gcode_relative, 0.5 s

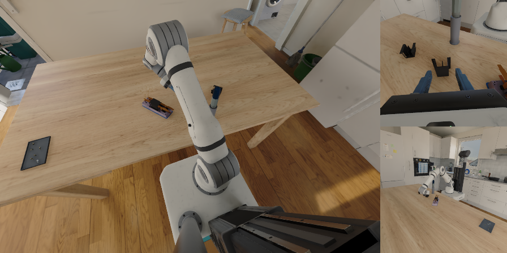R 529 -32 827, -64 -55 -53, -65 76 0, 54. Base. Camera -13 126 1364, 48 -18 -86, -35 -94 0

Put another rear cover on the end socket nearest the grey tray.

G91 G1 X0.9 Y-7.5 Z-1.4 A-1.6 B1.9 C0.3 S54.1
